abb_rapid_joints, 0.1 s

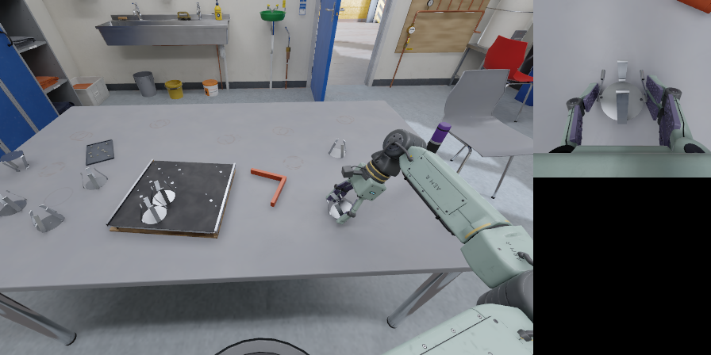R joints 80 88 -88 86 -65 89 -84, 684 -236 24, 1 46 -89, 100 -1 0, 74. Torso joints 581. Base. Camera 239 -4 558, 74 -3 -67, -4 -100 0
MoveAbsJ [80.4,88.5,-87.8,86.1,-64.7,88.7,-83.6], vmax, fine, tool0;
g_MoveTo 74.2;
Set_torso [581.4];
Set_base [0.0,0.0,0.0];

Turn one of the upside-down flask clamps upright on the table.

MoveAbsJ [79.9,91.7,-89.5,90.4,-69.4,86.8,-79.3], vmax, fine, tool0;
g_MoveTo 72.6;
